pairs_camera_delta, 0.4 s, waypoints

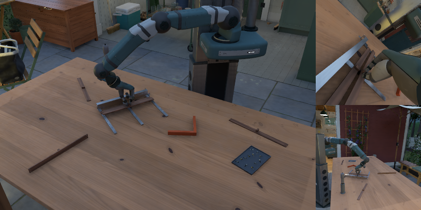R -155 -12 1537, 8 90 43, 88 -27 40, 0, tips 15 39 124, 16 57 125, 7 45 63. Base. Camera 880, -1 -83 -55

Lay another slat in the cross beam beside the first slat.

position x=-1 y=-37 z=-25 rotation rx=+0.1 ry=+0.0 rz=-0.1 grip=+1 thumb thumb_x=+0 thumb_y=+7 thumb_z=-2 index index_x=+1 index_y=-7 index_z=-2 middle middle_x=+0 middle_y=+0 middle_z=+0 | base forward=+0 left=+0 turn_left=+0.0
